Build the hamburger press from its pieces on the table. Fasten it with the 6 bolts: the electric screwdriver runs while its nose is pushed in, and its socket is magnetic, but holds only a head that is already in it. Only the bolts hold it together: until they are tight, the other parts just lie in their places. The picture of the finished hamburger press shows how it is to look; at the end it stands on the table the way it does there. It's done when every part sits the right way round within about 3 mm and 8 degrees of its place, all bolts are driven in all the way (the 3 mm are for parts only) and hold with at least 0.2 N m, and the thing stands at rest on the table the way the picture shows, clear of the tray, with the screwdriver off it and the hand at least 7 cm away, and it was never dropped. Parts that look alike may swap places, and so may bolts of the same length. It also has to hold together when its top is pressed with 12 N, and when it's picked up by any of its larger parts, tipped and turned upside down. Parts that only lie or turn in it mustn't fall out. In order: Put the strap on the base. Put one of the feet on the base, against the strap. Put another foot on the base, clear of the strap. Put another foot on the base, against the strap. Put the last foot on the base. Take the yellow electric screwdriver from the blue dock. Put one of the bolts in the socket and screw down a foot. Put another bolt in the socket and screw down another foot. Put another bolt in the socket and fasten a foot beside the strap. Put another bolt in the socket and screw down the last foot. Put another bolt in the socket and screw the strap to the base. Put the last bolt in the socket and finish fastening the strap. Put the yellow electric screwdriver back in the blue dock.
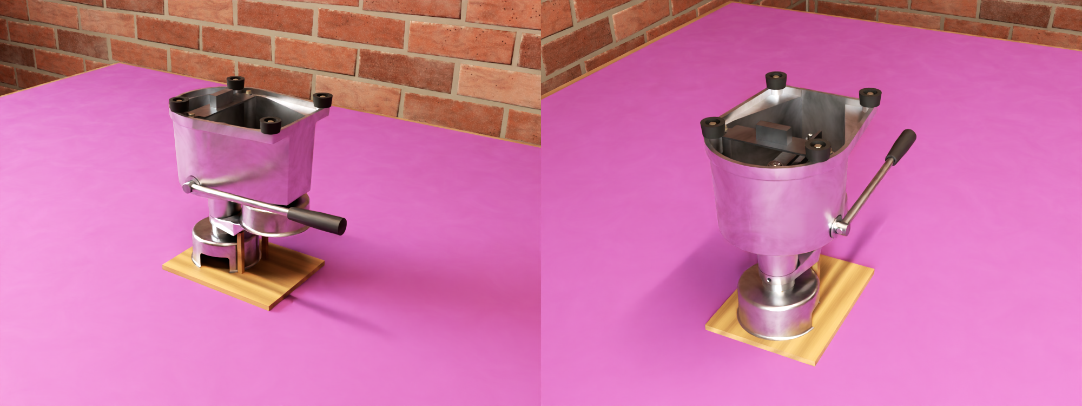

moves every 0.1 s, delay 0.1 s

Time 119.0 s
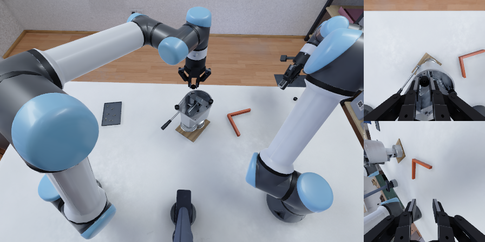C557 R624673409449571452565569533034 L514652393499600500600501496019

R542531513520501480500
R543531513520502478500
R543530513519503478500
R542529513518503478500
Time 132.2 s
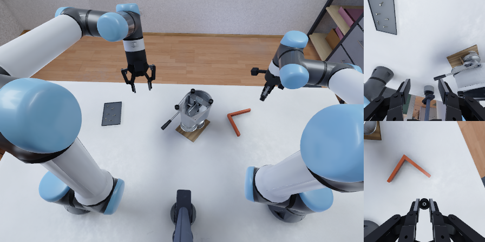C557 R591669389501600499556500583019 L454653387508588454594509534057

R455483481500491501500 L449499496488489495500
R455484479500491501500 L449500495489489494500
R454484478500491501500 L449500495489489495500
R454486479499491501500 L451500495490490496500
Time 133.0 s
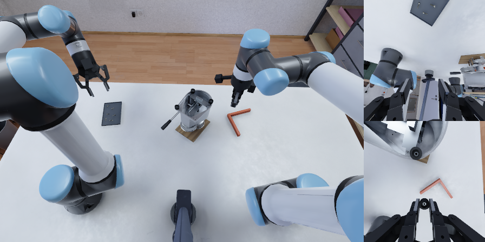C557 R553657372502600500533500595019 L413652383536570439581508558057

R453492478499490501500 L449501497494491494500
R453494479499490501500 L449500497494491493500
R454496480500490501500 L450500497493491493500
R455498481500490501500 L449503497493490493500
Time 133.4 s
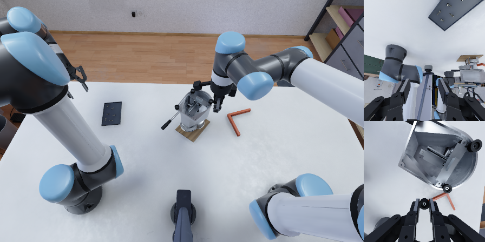C557 R533654363502600500518500598019 L392652382551561439574507567057

R462499484499491501500 L450504497493490492500
R472500489499494501500 L449504497494489491500
R483500494500497501500 L451505497494488490500
L453506497494487490500
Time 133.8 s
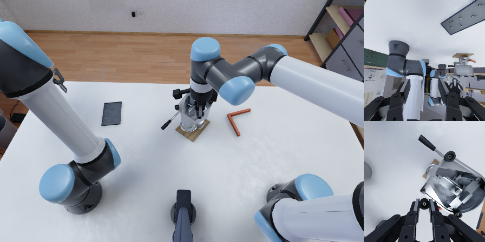C557 R516653356502600500505500600019 L367653380569546445561505579057

R499501500500499501500 L457507497495486489500
L460506496496486489500
R500500501 L463507496496486489500
L466507498496486489500
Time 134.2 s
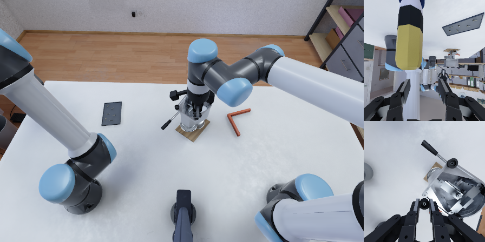C557 R515653356501600500504500600019 L349656378585531458543502590057

L470508498497486489500
L474508499498486489500
L478508500498486489500
L480510500499485489500
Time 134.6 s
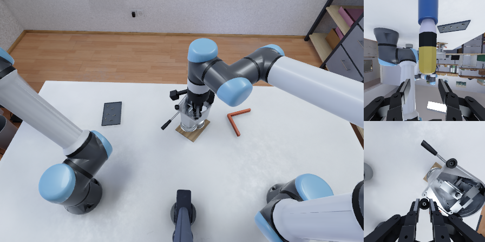C557 R515653356501600500504500600019 L336659378596515476524500597057

L483510500499486490500
L486510500499489492500
L491508500499493495500
L495504500500497497500
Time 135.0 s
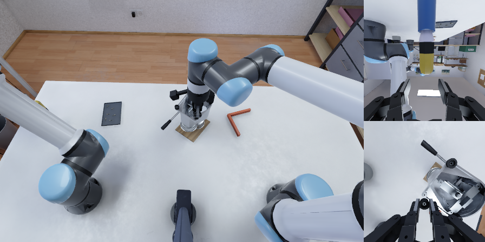C557 R515653356501600500504500600019 L329663378600502494506500600057

hold
hold
L501500500
hold
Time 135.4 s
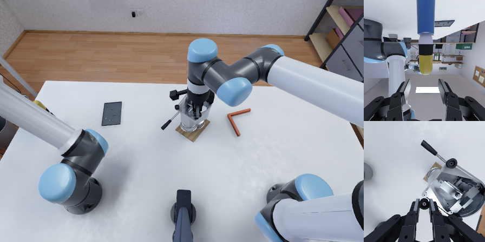C557 R515653356501600500504500600019 L329664378600500496504500600057

hold
hold
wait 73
R500503500 L500504500500501500500
R499509500 L502510502500503500500
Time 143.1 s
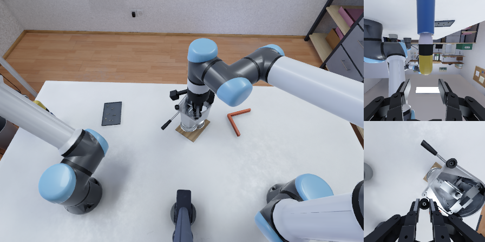C557 R515653356501600500504500600019 L329664378600500495505500600057

R499512500 L504519503500506500500
R500512500 L507527504500509500500
R500509500 L510530503500511500500
R500506500 L513528502500511500500
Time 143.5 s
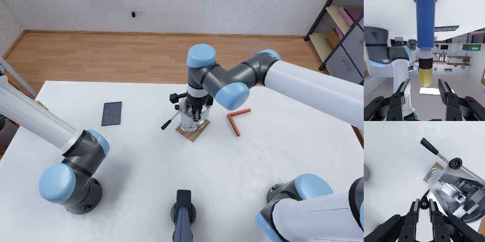C557 R515659356501600500504500600019 L332675379599500483517500599057

R499504501 L516521500500508501500
R499503500 L519511498
R500502500 L520504497500501501500
L517502496
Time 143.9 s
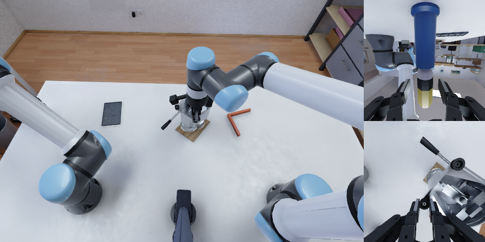C557 R515660356501600500504500600019 L339680379597500476524500597057

L512500497
hold
L501500500
hold
